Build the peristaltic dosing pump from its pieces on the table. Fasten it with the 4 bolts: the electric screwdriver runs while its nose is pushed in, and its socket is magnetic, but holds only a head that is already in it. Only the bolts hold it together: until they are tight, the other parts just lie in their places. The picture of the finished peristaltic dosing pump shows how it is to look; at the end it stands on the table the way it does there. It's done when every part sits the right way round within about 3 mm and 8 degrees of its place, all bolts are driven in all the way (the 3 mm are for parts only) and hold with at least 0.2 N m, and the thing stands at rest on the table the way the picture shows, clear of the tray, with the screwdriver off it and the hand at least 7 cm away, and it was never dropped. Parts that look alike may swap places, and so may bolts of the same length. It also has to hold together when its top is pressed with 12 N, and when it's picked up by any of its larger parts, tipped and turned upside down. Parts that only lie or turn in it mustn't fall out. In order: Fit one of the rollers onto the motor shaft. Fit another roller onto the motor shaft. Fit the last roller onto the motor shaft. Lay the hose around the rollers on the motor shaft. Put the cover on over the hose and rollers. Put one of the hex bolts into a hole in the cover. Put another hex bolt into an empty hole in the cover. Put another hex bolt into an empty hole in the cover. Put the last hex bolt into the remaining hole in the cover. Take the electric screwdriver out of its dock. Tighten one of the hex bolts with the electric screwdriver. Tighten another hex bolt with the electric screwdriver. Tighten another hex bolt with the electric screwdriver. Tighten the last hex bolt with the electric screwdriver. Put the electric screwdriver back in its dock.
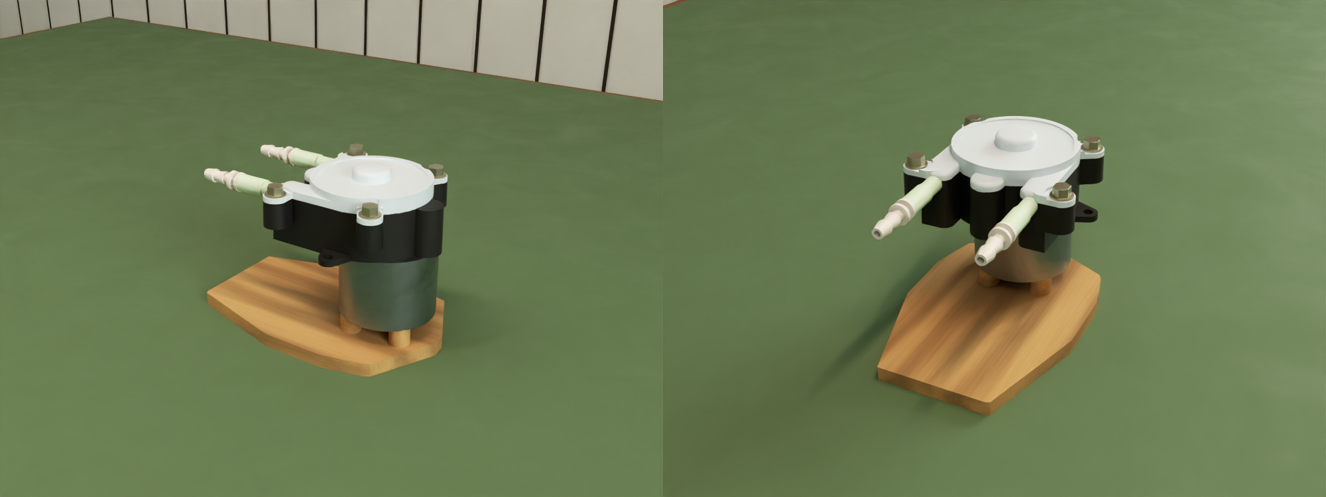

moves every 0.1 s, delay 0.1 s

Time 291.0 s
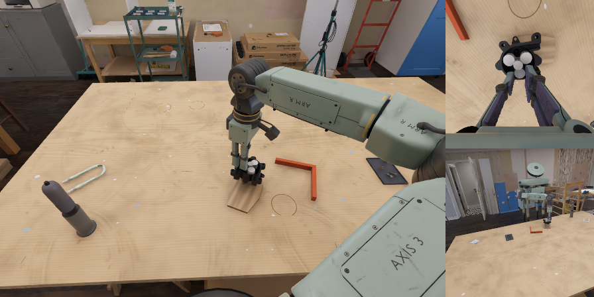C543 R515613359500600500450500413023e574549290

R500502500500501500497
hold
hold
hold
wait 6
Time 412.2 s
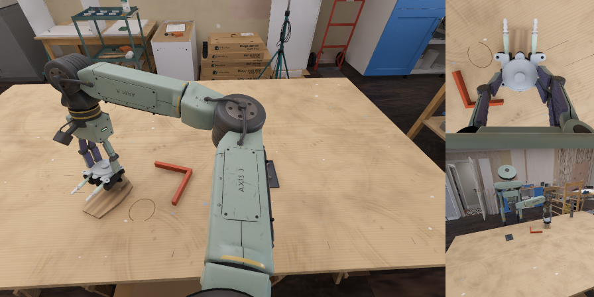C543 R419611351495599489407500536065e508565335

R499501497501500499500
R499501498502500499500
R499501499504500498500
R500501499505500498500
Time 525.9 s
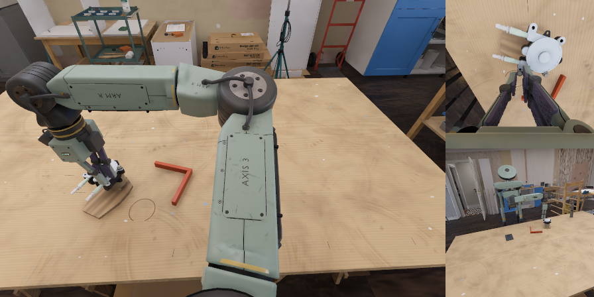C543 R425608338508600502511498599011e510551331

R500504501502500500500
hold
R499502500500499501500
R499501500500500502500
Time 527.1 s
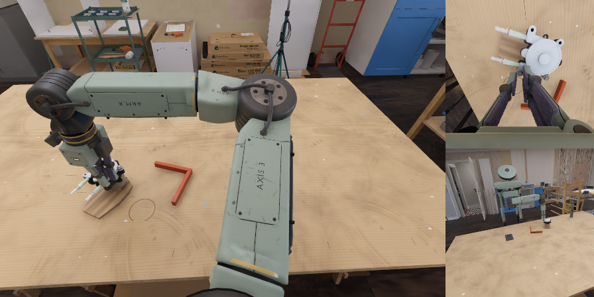C543 R425610338494600506511495599011e519554331

R501502500500500505500
R501502500501500505500
R501501500501500505500
R501501500501500505500
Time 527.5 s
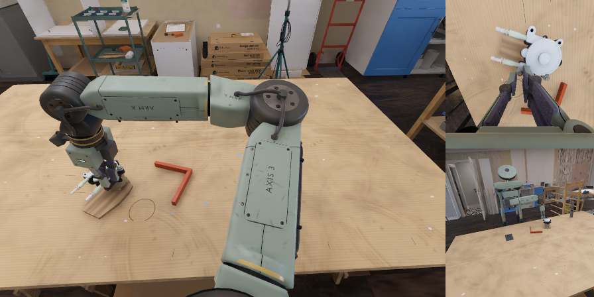C543 R426610338486599506511495599011e524556330

R501501500500500505500
R501501500500500504500
R501501500500500504500
R502501500501500504500
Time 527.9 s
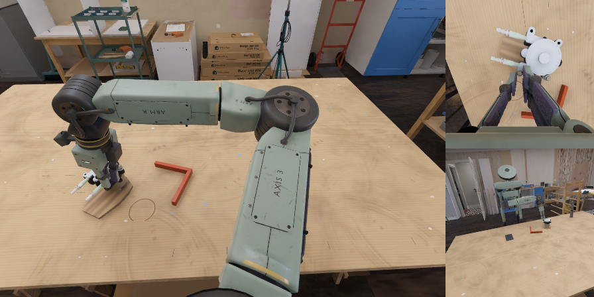C543 R426611338480598507512496599011e528558330

hold
hold
hold
hold
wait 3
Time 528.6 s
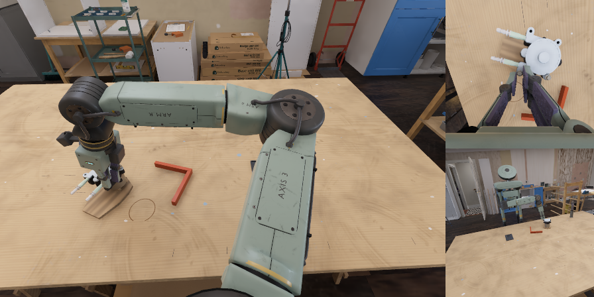C543 R427611338477597507512495599011e531560329

hold
R500500500500500500514
R500500500500500500508
hold
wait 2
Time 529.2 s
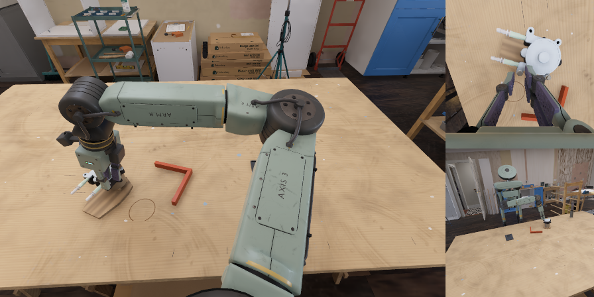C543 R427611338477597507512495599019e531560329

hold
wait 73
R500497500
R501494500500501500500
R506492501500505500500
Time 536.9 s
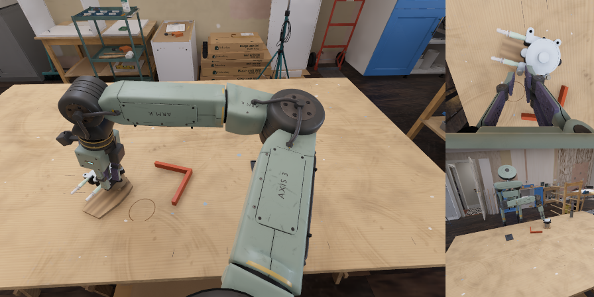C543 R427610338477597508512495599019e531559329

R512491502499511500531
R521491503499519499500e515492492
R530493504499528499500
R538497506499535499500
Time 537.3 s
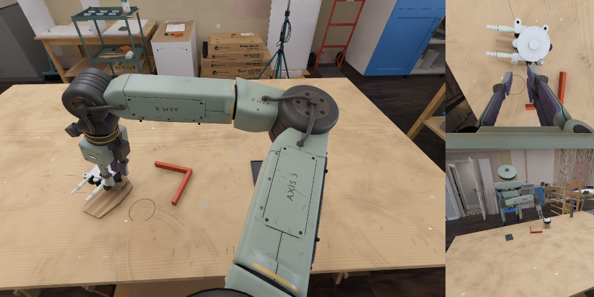C543 R434607339480597511533496594032e535557327

R543500506498539499500
R544502506498541499500
R545503506498543498500
R544504506498542499500e521496484
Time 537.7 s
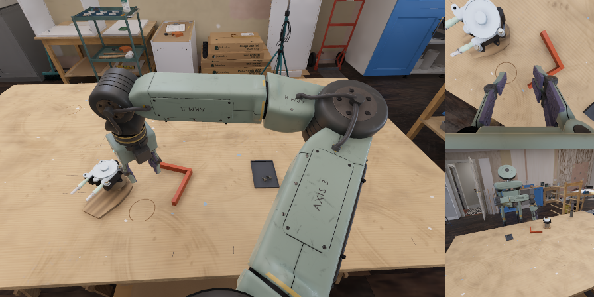C543 R454607342491598518584497554050e548548317

R545504507498542499500e522508487
R544504507498541500500
R544505507498542500500
R545505507498542500500
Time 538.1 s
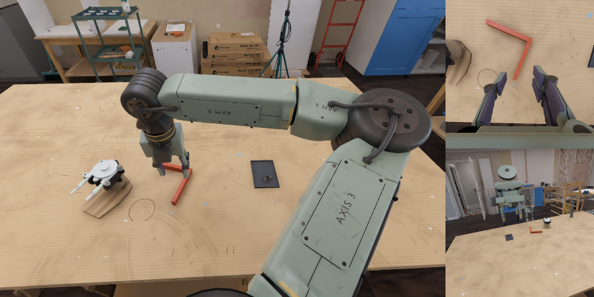C543 R471608345501598518600498503050e556550312

R546506506498542501500
R546507506498542501500e520499479
R545507507498542501500
R543507508499541501500
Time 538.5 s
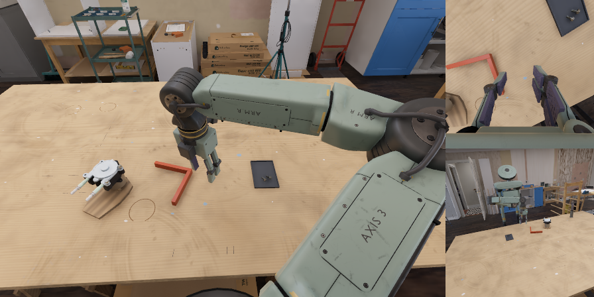C543 R490611348509599511583499444050e565548302

R544507508499541501500
R543507507500541501500
R544507506500542502500
R542507506500541502500
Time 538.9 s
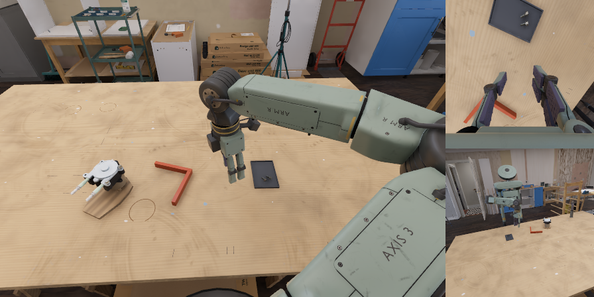C543 R511615352510599502527499404050e573547291

R543508507500541501500
R543510507501542501500e510504484
R542511507501541501500
R540512507501538501500
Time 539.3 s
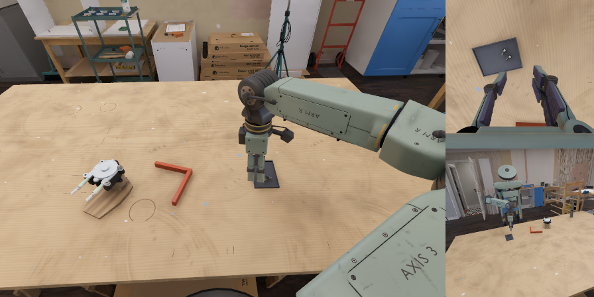C543 R527618355508600497473499404050e576548286

R536511505501533501500
R527508503501525500500
R519505502501517500500
R510502501501509500500
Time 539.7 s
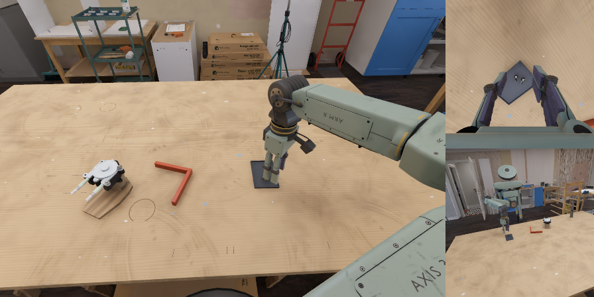C543 R541622357505600495434499425050e579549281

hold
hold
hold
hold
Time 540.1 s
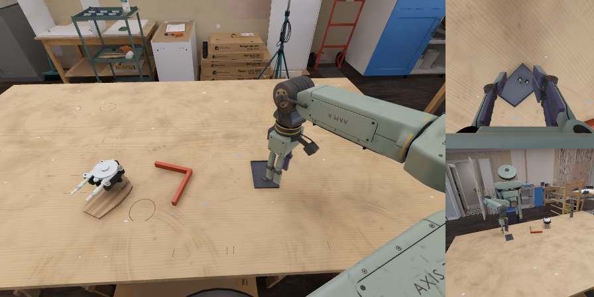C543 R543623357504600495430500428050e580549280

R500500500
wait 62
R500500500500500500466
R500501500
R500502500
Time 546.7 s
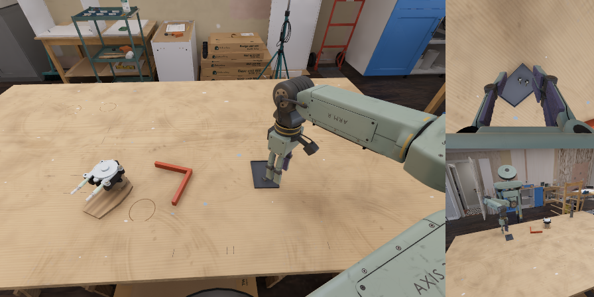C543 R543623357504600495430500428046e580549280

R500505500
R500508500
R500509500
R500508500500499500500
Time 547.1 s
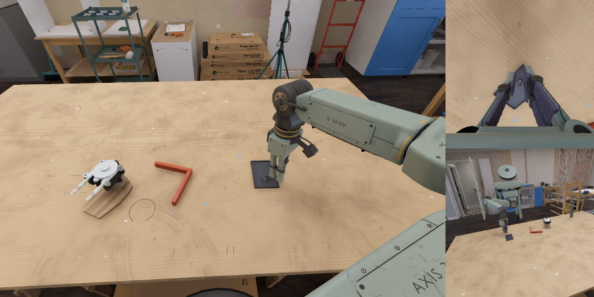C543 R543625357504600495430500428016e580550280

R500508500
R500509500
R500510500
R500510499
